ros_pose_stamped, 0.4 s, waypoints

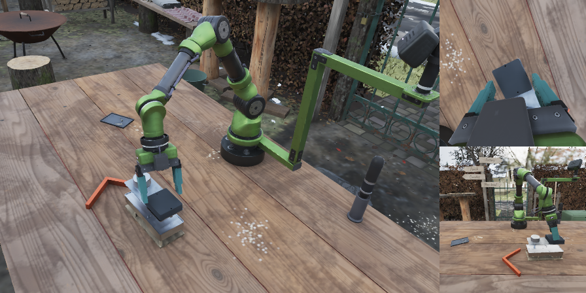R 439 168 142, 6 31 -95, 98 -20 0, 81. Camera 760 763 756, -53 -63 -56, -79 60 7
pose: {position: {x: 0.4390, y: 0.1679, z: 0.1425}, orientation: {x: -0.765, y: -0.624, z: -0.124, w: 0.102}}
gripper: {position: 0.0806}

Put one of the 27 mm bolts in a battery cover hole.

pose: {position: {x: 0.4354, y: 0.1443, z: 0.1517}, orientation: {x: -0.884, y: -0.438, z: -0.144, w: 0.072}}
